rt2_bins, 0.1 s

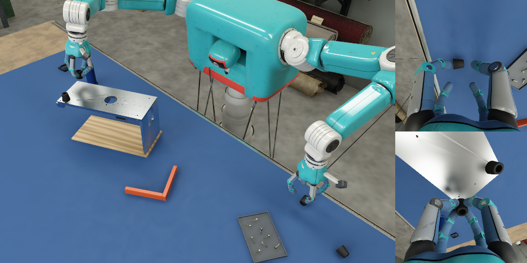R 577 -263 213, 16 -5 -99, 49 -86 13, 17, tips 0 -14 122, 15 0 122, 0 16 122, -15 0 122. L 336 534 62, -1 0 -100, 74 67 -1, 52, tips 0 33 123, 32 0 123, 0 -33 123, -33 0 123. Base. Camera 1054 800 910, -53 -53 -66, -71 70 1

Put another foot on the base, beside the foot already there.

0 128 128 128 128 128 128 250 128 128 128 128 128 128 128 128 128 128 128 128 128 128 128 128 128 128 150 128 128 128 128 128 128 128 128 128 128 128 128 128 128 128
